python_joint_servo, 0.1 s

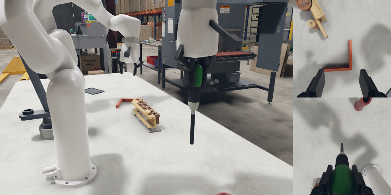R joints -10 -27 -17 126 -8 80 48, 352 -513 1080, -1 0 -100, -95 -32 1, 34. L joints -32 -13 35 133 18 70 -123, 409 258 953, -20 -16 -97, -88 46 11, 62. Camera 37 -1019 1201, 34 90 -29, 94 -35 -1
right.servo_j([-0.175, -0.478, -0.300, 2.207, -0.141, 1.403, 0.831])
right.gripper.move(0.034)
left.servo_j([-0.552, -0.236, 0.611, 2.325, 0.319, 1.230, -2.149])
left.gripper.move(0.062)

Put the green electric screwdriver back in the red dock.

right.servo_j([-0.207, -0.404, -0.390, 2.125, -0.160, 1.401, 0.709])
right.gripper.move(0.000)
left.servo_j([-0.561, -0.434, 0.536, 2.453, 0.299, 1.180, -2.186])
left.gripper.move(0.070)
